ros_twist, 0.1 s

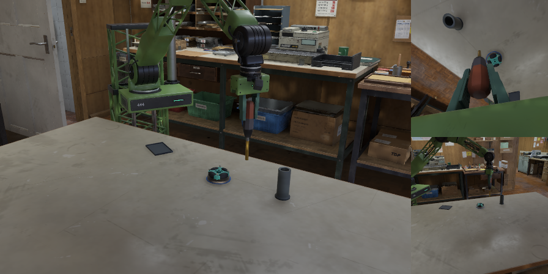R 1018 52 234, 0 0 -100, 0 -100 0, 31. Base. Camera 1985 -552 599, -85 40 -35, 42 91 0

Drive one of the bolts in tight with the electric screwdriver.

twist: {linear: {x: -0.137, y: -0.084, z: -0.076}, angular: {x: -0.02, y: 0.02, z: 0.34}}
gripper: {position: 0.000}
cmd_vel: {linear: {x: 0.000, y: 0.000}, angular: {z: 0.00}}
